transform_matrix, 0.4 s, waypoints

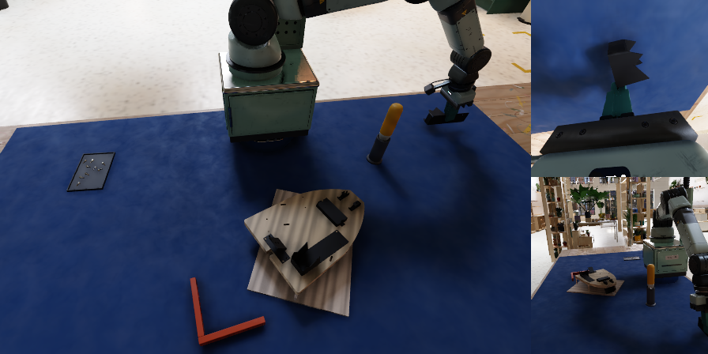R 65 627 52, -2 26 -97, -100 1 2, 0. Camera 740 -129 633, -65 12 -75, 16 99 2
matrix: -0.015 -1.000 -0.018 0.065 -0.965 0.010 0.261 0.627 -0.261 0.021 -0.965 0.052; gripper: 0.000

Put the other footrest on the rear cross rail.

matrix: -0.015 -1.000 -0.019 0.213 -0.965 0.010 0.260 0.553 -0.260 0.022 -0.965 0.062
